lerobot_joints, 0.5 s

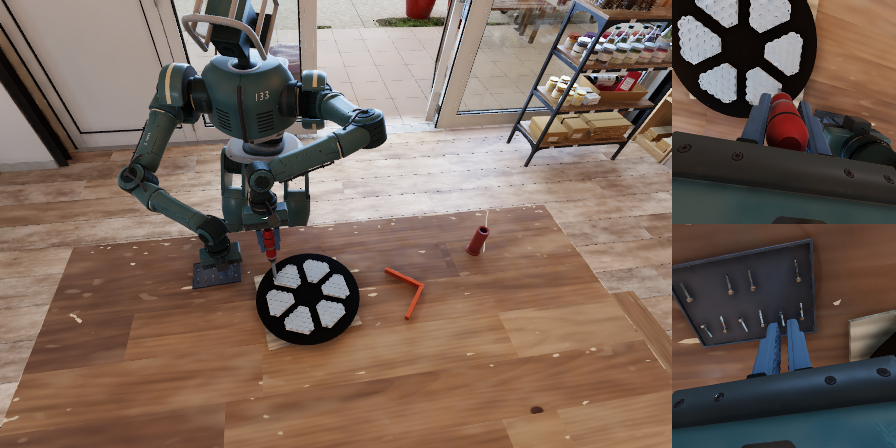R joints 65 14 -79 77 -115 89 -137, 490 -34 31, 0 0 -100, -30 95 0, 9. L joints 108 30 -108 98 -90 77 -99, 512 120 209, 25 6 -97, 24 -97 0, 30. Torso joints 363. Base. Camera 1100 282 983, -66 1 -75, -2 100 4
{"right_j1.pos": 65.0, "right_j2.pos": 14.3, "right_j3.pos": -78.8, "right_j4.pos": 77.3, "right_j5.pos": -114.6, "right_j6.pos": 89.2, "right_j7.pos": -136.7, "right_grip.pos": 8, "left_j1.pos": 108.5, "left_j2.pos": 29.8, "left_j3.pos": -108.0, "left_j4.pos": 98.4, "left_j5.pos": -90.1, "left_j6.pos": 76.9, "left_j7.pos": -98.6, "left_grip.pos": 27, "t1.pos": 363.1, "forward.pos": 0.0, "left.pos": 0.0, "turn_left.pos": 0.0}

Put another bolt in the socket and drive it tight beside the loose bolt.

{"right_j1.pos": 65.0, "right_j2.pos": 14.3, "right_j3.pos": -78.8, "right_j4.pos": 77.3, "right_j5.pos": -114.6, "right_j6.pos": 89.2, "right_j7.pos": -136.8, "right_grip.pos": 9, "left_j1.pos": 108.0, "left_j2.pos": 29.6, "left_j3.pos": -108.2, "left_j4.pos": 98.3, "left_j5.pos": -90.3, "left_j6.pos": 76.8, "left_j7.pos": -98.4, "left_grip.pos": 0, "t1.pos": 363.1, "forward.pos": 0.0, "left.pos": -0.1, "turn_left.pos": 0.0}
